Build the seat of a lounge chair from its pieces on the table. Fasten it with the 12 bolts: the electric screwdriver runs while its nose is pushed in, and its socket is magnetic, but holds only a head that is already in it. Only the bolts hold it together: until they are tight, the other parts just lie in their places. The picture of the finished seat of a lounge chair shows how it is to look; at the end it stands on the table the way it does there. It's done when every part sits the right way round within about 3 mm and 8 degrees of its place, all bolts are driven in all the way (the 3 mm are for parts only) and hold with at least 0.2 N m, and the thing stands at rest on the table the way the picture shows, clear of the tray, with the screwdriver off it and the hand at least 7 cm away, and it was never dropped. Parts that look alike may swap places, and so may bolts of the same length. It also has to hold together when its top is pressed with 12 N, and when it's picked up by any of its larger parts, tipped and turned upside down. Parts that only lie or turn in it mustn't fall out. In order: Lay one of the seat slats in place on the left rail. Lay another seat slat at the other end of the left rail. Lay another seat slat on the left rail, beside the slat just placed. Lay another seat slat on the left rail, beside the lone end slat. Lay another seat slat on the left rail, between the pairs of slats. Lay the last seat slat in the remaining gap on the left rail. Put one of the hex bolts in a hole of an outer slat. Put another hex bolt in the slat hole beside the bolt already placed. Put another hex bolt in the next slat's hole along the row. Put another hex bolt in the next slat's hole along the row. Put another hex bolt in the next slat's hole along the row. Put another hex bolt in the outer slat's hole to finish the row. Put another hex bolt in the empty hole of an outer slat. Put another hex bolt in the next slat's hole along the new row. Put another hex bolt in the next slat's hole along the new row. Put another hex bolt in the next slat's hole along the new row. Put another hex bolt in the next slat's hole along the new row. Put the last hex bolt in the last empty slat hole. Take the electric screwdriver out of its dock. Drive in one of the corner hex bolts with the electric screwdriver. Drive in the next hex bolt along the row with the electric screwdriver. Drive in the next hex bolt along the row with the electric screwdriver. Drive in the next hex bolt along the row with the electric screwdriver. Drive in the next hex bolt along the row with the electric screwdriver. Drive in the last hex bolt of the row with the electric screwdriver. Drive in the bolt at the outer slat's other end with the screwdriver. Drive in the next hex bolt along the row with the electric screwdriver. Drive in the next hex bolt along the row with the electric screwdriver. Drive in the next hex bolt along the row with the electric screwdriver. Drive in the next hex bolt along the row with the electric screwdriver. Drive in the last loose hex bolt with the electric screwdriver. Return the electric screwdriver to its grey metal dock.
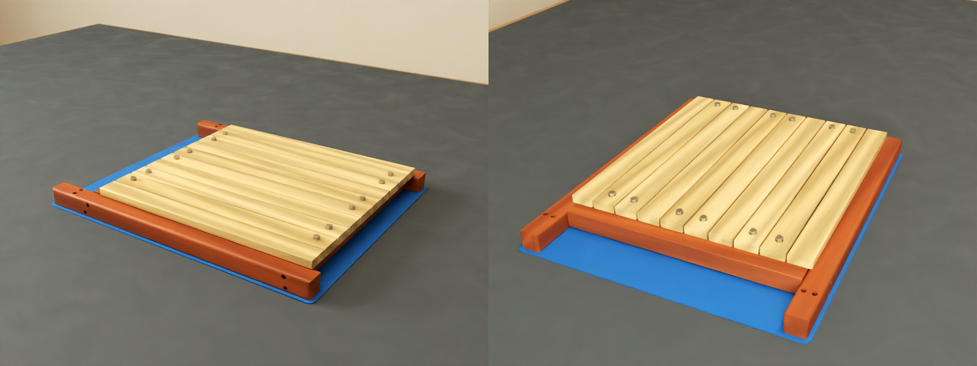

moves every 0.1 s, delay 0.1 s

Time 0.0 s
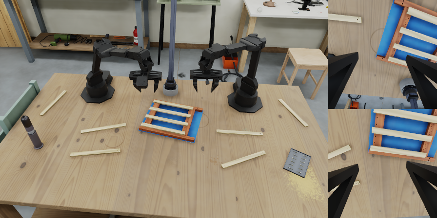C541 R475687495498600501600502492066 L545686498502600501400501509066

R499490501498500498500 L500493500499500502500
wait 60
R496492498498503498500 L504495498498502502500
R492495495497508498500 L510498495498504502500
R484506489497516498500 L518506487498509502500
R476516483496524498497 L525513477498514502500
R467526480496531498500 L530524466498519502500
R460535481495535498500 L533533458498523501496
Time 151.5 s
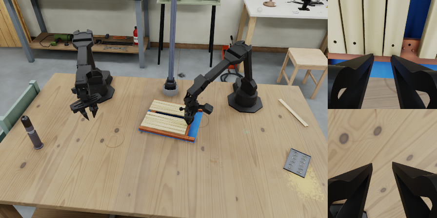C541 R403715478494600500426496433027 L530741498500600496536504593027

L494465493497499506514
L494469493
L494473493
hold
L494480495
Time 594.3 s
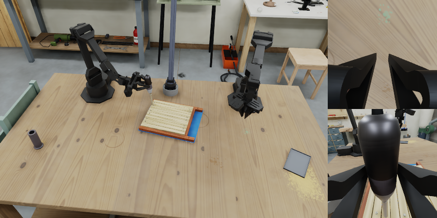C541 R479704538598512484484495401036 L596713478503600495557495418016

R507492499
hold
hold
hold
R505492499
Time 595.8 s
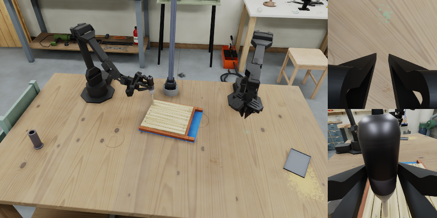C541 R483705536597519484484496401036 L596713478503600495557495418016

R512490501500499504500
hold
R507491502499499500500
hold
R505490503
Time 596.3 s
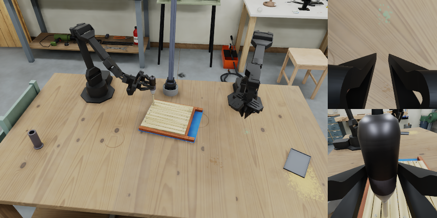C541 R485705535595525483484496401036 L596713478503600495557495418016

hold
hold
hold
hold
hold
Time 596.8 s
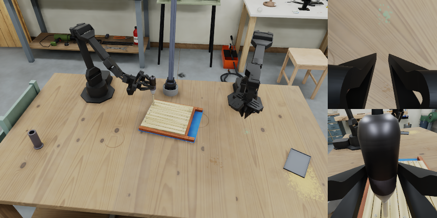C541 R485705535595525483484496401036 L596713478503600495557495418016

R504491503
R501496504
R499500505499499499500
R498504506500499500500
R497508505501499502500
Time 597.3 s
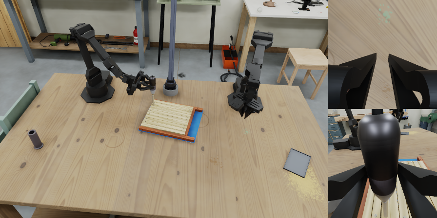C541 R485705536596524483484495401036 L596713478503600495557495418016

R497511505501499503500
R497511504501499503500
hold
R498509503
hold
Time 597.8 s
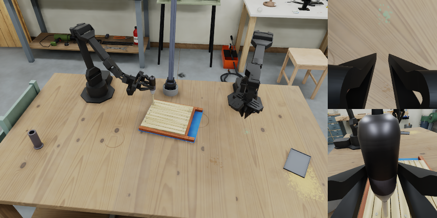C541 R485706536596525484485496401036 L596713478503600495557494418016

hold
R498509502
hold
hold
hold
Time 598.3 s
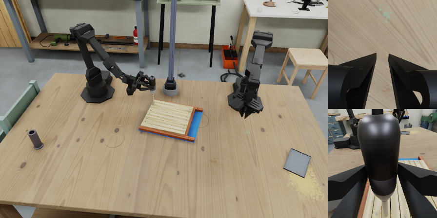C541 R485706536596525484485495401036 L596713478503600495557494418016

R498509502
R498510503
hold
hold
hold
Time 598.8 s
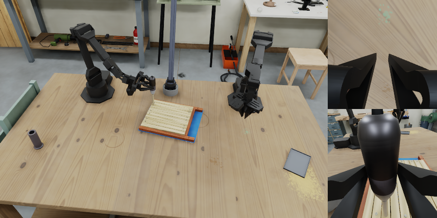C541 R485706536596525484485495401036 L596713478502600495557494418016

hold
hold
R498510503
hold
hold
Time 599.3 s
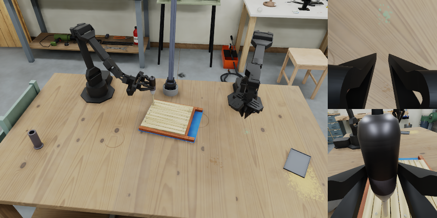C541 R485706536596525484485495401036 L596713478502600495557494418016

R498510504
hold
R498510504
hold
hold
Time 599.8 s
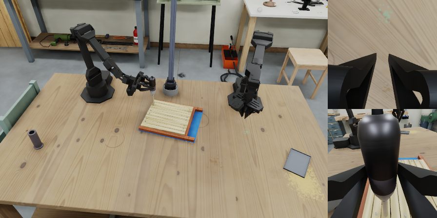C541 R485706536595525484484496401036 L596713478502600495557494418016

hold
hold
R498510504
hold
hold
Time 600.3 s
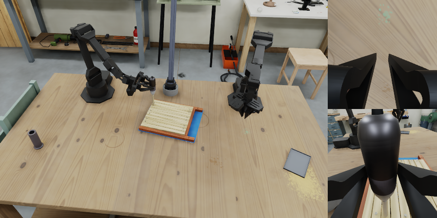C541 R485707536595525484484495401036 L596713478502600495557494418016

hold
hold
hold
hold
hold
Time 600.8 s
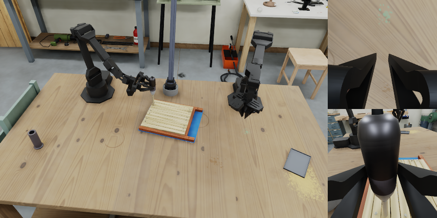C541 R485707536595525484484495401036 L596713478502600495557494418016

R498510504
hold
hold
R498510504
hold
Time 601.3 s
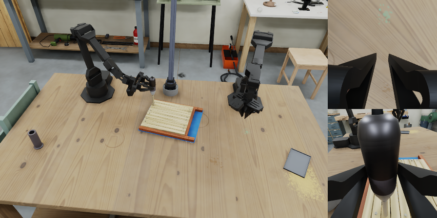C541 R485707536595525484484496401036 L596713478502600495557494418016

R498510504
hold
hold
R498510504
hold
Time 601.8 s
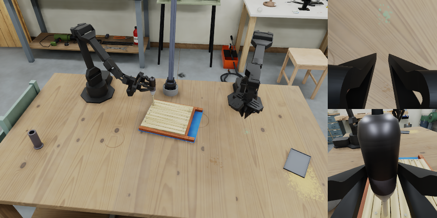C541 R485707536595525484484496401036 L596713478502600495557494418016

hold
R498510504
hold
hold
hold
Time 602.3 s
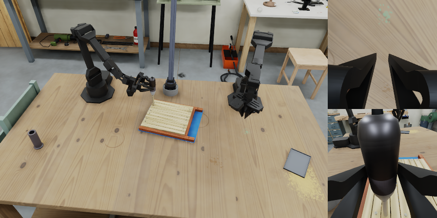C541 R485707536595525484484496401036 L596713478502600495557494418016

hold
hold
hold
hold
hold
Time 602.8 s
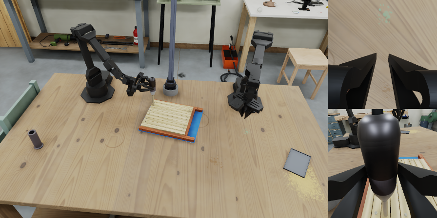C541 R485707536595525484484496401036 L596713478502600495557494418016

hold
hold
hold
hold
hold
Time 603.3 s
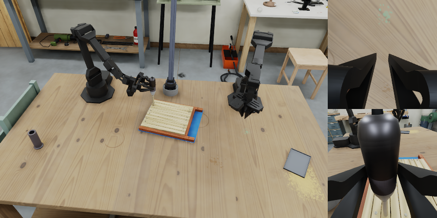C541 R485707536596525484485495401036 L596713478502600495557494418016

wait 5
R498509503
R500498501500500500500
R503483499498500496500
R503473497498500494500
R503467497
R503464498
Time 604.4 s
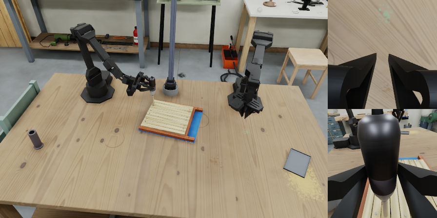C541 R485706536596525484485495401036 L596713478502600495557494418016

R502463502498499494500
R499473509497497493500
R495486518497495490500
R493493523498494488500
R492495523498494488500
